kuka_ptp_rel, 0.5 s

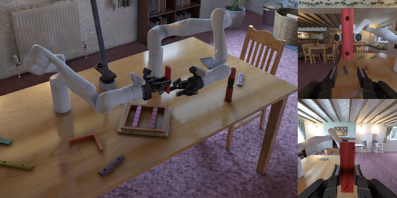R joints -30 62 -53 87 -56 58 126, 591 -40 334, 0 100 -1, 100 0 0, 30. L joints -26 67 -44 87 -61 61 138, 591 36 255, 0 -100 0, -100 0 0, 48. Camera 1621 -916 1126, -66 51 -55, 60 80 2

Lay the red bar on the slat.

R: GRIP(0.4)
L: PTP_REL {A1 2.23, A2 -0.10, A3 -0.88, A4 -0.37, A5 -1.11, A6 -1.81, A7 -0.21}
